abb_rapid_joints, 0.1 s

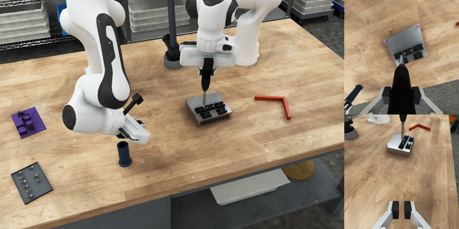R joints 3 21 -11 127 51 76 27, 517 -292 140, -29 75 -59, 93 36 1, 8. L joints 20 2 26 133 -1 46 26, 412 -6 229, -1 0 -100, 34 94 0, 34. Camera 1307 -427 917, -70 22 -68, 30 95 0
T_ROB_R: MoveAbsJ [2.7,20.5,-10.7,126.8,50.6,75.5,27.4], vmax, fine, tool0;
T_ROB_R: g_MoveTo 8.5;
T_ROB_L: MoveAbsJ [20.5,1.6,25.6,133.2,-0.6,45.7,26.5], vmax, fine, tool0;
T_ROB_L: g_MoveTo 33.5;

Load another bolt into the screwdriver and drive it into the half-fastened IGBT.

T_ROB_R: MoveAbsJ [2.0,18.3,-14.0,127.8,43.3,72.1,27.4], vmax, fine, tool0;
T_ROB_R: g_MoveTo 9.2;
T_ROB_L: MoveAbsJ [20.5,2.0,25.6,133.3,-0.9,45.2,26.7], vmax, fine, tool0;
T_ROB_L: g_MoveTo 0.0;
